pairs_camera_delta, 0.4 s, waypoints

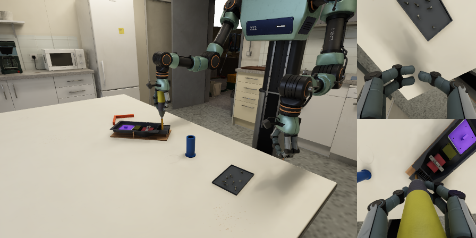R -83 -60 996, -3 93 36, -63 -30 72, 28, tips 0 -22 145, 12 23 146, -12 21 146. L 351 121 678, -1 93 36, -8 -36 93, 5, tips 0 12 130, 12 -11 130, -12 -10 131. Base. Camera 1221, 0 -94 -35

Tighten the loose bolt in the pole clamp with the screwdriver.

R: position x=+0 y=+4 z=+2 rotation rx=+0.1 ry=+0.0 rz=-0.1 grip=-15 thumb thumb_x=+0 thumb_y=+25 thumb_z=-11 index index_x=+0 index_y=-21 index_z=-8 middle middle_x=+0 middle_y=-18 middle_z=-6 | L: position x=+0 y=+0 z=+0 thumb thumb_x=+0 thumb_y=+0 thumb_z=+0 index index_x=+0 index_y=-1 index_z=+1 middle middle_x=+0 middle_y=-1 middle_z=+0 | base forward=+0 left=+0 turn_left=+0.0
